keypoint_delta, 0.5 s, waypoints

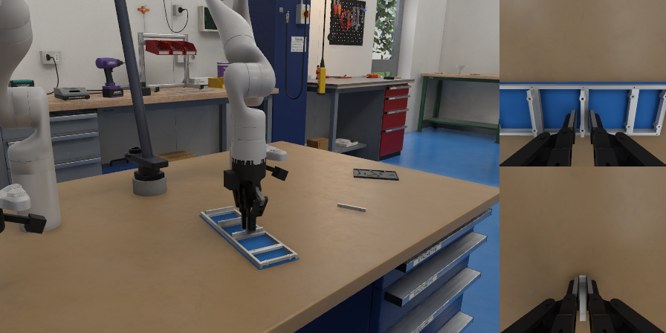R -418 374 594, 0 100 0, 60 0 -80, 9. L 0 362 873, 0 100 0, 47 0 -88, 18. Camera 408, 0 26 96, 100 -1 0

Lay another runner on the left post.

R564437546538496520539493548 L508434507483498478450496465
